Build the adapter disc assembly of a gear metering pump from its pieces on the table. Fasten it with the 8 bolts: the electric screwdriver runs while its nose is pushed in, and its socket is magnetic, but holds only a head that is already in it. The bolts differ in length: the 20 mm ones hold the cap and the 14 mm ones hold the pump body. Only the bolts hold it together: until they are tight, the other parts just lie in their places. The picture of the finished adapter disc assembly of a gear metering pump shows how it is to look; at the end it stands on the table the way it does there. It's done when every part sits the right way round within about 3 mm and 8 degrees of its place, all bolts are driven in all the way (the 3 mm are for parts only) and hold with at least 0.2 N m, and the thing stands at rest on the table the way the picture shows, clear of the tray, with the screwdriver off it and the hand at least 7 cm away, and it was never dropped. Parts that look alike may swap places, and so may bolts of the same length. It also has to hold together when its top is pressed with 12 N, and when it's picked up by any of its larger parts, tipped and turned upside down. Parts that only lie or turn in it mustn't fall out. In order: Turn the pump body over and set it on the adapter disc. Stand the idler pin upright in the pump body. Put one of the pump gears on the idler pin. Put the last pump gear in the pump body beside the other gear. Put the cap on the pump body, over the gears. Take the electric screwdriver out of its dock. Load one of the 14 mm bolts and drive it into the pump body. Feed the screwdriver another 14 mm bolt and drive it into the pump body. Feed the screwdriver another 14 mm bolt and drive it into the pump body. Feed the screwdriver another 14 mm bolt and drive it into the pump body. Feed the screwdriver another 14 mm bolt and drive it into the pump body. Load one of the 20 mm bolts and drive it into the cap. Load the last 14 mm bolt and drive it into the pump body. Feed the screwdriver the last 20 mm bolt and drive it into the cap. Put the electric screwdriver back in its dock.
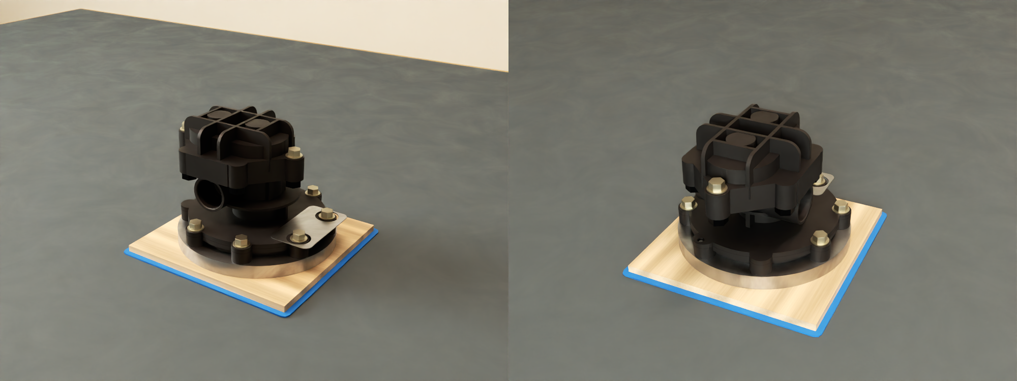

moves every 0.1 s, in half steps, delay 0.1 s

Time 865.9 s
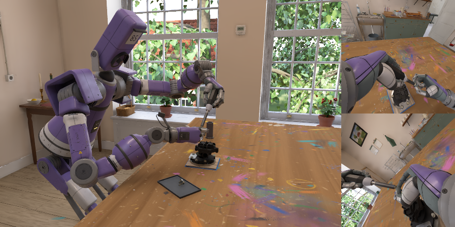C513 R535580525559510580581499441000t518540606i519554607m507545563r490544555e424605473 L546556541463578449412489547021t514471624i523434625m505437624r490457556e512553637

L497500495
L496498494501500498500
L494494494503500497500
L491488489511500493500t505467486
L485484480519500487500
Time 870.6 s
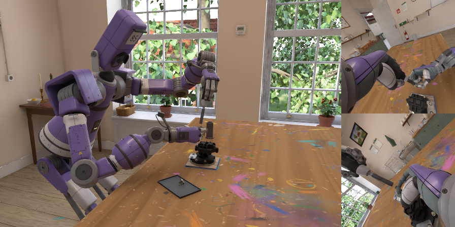C513 R535580526559510580581499441000t518540606i519554607m507545563r490544555e424606474 L541548533487596475478522595021t516471624i524434625m507437624r490457556e517548623

L510504516494472517500t503468487
L510502516496472520500
L509502518496472520500
L511502518496470520500
L509502518498472520500
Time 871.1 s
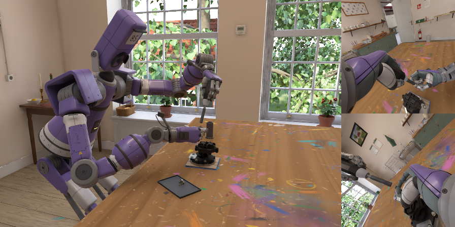C513 R535580526559510580581499441000t518540606i519554607m507545563r490544555e424606474 L543549537478592466451520585021t516471624i524434625m507437624r490457556e514550630

L510502516498472520500
L510502516498472520500
L508502515499474521500m499513493
L508502515499474523500e493492515
L510502516499474523500
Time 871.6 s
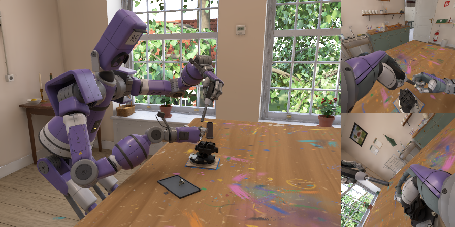C513 R535580526559510580581499441000t518540606i519554607m507545563r490544555e424606474 L545549541471586457428509568021t516471624i523434625m506437624r490457556e513550635

L509504518501474523500t504468486m500514493
L508506515501478521500t504467486
L508502513501478521500
L503510505501484515500t504466485
L497518495i497519493
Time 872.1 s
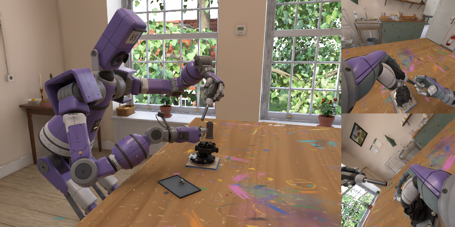C513 R535580526559510580581499441000t518540606i519554607m507545563r490544555e424605474 L547550545464579450414492550021t516471624i523434625m507437624r490457556e511549638

L496516494499498502500
L497506497
hold
L500498500m499515493
hold
